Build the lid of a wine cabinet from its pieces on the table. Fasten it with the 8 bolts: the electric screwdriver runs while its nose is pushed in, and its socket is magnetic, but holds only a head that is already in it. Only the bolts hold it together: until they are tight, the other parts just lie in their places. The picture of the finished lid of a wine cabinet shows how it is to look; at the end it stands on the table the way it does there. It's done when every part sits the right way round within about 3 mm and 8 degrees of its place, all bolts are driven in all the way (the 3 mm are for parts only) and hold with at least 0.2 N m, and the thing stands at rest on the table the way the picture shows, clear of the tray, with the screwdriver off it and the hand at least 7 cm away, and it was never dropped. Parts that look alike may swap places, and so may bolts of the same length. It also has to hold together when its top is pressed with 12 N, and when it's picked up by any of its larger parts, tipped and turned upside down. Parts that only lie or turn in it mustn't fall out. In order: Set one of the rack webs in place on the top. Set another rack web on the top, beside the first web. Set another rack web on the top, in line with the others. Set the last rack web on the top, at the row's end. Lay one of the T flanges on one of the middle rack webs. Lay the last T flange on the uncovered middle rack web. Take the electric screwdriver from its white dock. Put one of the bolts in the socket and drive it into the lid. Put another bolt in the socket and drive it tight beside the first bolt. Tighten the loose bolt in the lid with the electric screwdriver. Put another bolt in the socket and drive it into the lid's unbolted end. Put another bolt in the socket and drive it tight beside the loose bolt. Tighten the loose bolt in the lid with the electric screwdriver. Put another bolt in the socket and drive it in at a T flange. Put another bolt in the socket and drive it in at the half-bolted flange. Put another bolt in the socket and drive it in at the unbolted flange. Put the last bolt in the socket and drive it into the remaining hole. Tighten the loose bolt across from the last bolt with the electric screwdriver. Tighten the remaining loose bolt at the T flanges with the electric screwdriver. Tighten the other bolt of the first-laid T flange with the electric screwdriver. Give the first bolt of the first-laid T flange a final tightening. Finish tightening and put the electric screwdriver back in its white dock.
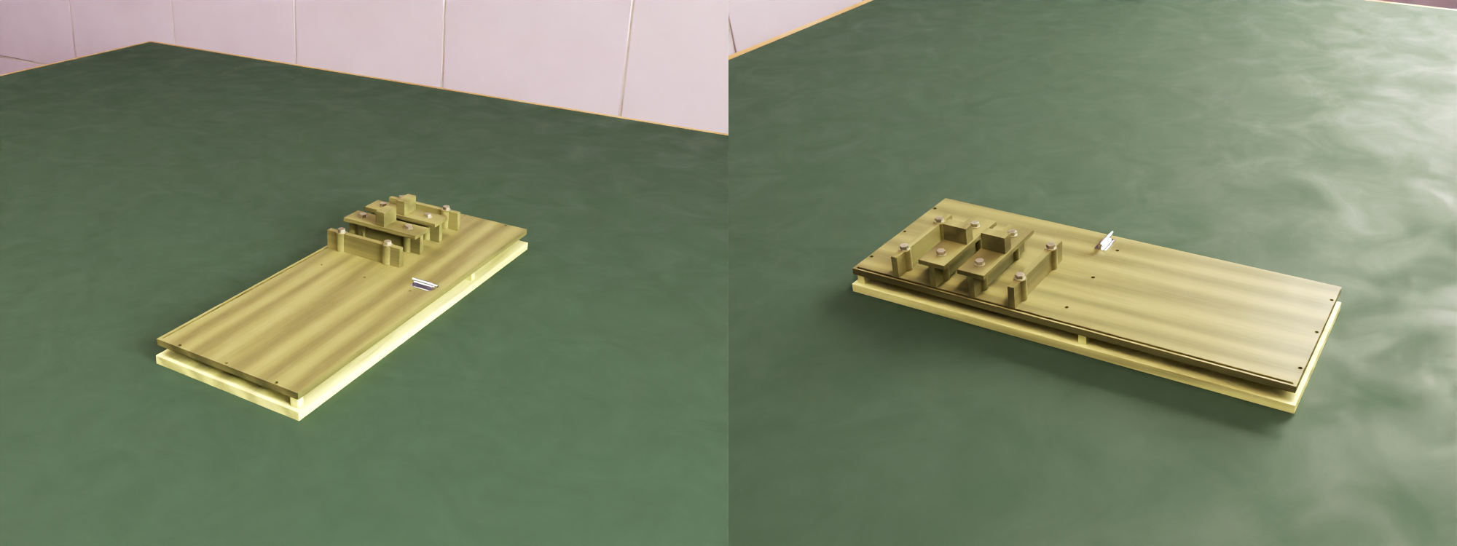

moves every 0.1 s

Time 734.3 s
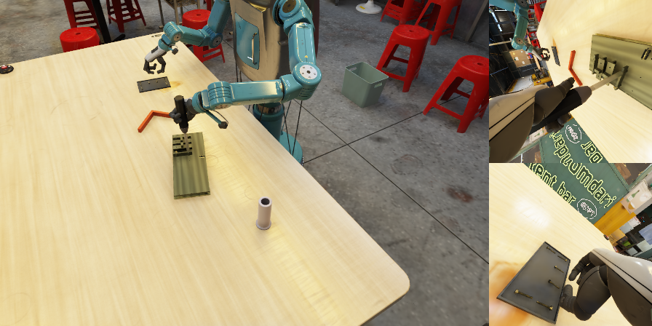C545 R394701605496600499402496482004t517533607i518560608m506544574e458680666 L440666461423551462534483408000t566404578i522466576m505469567e549636481

hold
L500504500
L499504500
hold
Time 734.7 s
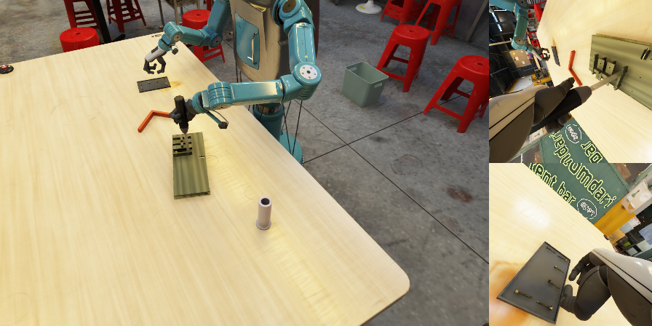C545 R394701605496600499402496482004t517533607i518560608m506544574e458680666 L440666461423551462534483408000t566404578i522466576m505469567e549636481

hold
L500504500
hold
hold
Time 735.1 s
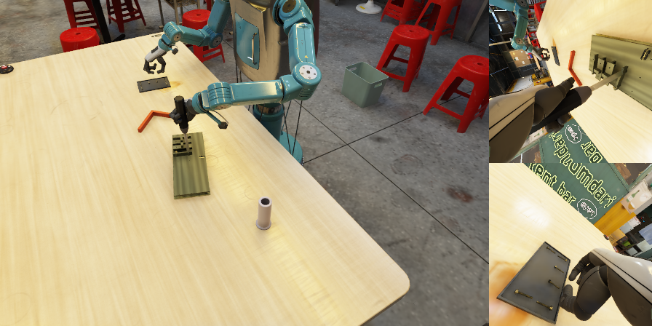C545 R394701605496600499402496482004t517533607i518560608m506544574e458680666 L440666461423551462534483407000t566404578i522467576m505469567e549636481

hold
hold
L500504500
hold
